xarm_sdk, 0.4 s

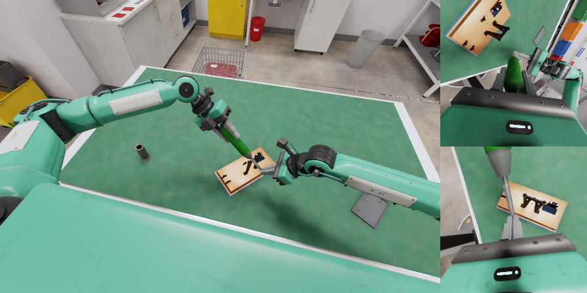R 466 -71 169, 12 58 -80, 98 -21 0, 1. L 496 68 298, -13 -69 -71, 0 -72 70, 33. Base. Camera 126 17 773, 56 13 -82, 23 -97 0
right.set_servo_cartesian([466.5, -71.0, 168.9, -179.9, -36.6, 77.9])
right.set_gripper_position(8)
left.set_servo_cartesian([496.1, 67.9, 298.0, 135.7, 5.0, -5.2])
left.set_gripper_position(256)
base.move(0.0, 0.0, 0.0)

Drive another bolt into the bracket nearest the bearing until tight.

right.set_servo_cartesian([468.4, -69.7, 169.9, -180.0, -37.2, 78.0])
right.set_gripper_position(0)
left.set_servo_cartesian([495.1, 65.6, 297.1, 135.2, 5.1, -5.3])
left.set_gripper_position(182)
